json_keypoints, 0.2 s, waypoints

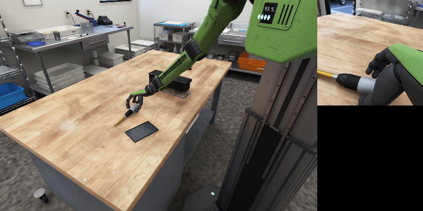R 295 -590 27, 44 17 -88, 58 -81 13, 46, tips 15 16 125, 24 77 125, 7 78 126, -10 40 65. Base. Camera 521 270 606, -35 -77 -54, -91 42 0
{"arm": {"points": [243.0, -610.3, 132.8, 276.2, -563.2, 22.5, 314.4, -616.8, 31.0], "thumb": [14.9, 16.2, 124.7], "index": [23.7, 77.3, 125.4], "middle": [6.6, 77.8, 125.7], "ring": [-9.9, 40.3, 64.5]}, "base": [0.0, 0.0, 0.000]}

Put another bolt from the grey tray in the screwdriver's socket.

{"arm": {"points": [243.7, -611.7, 145.4, 273.6, -561.0, 34.8, 315.7, -618.7, 43.1], "thumb": [14.9, 13.2, 124.7], "index": [23.7, 80.6, 125.4], "middle": [6.6, 80.7, 125.7], "ring": [-9.9, 40.3, 66.1]}}
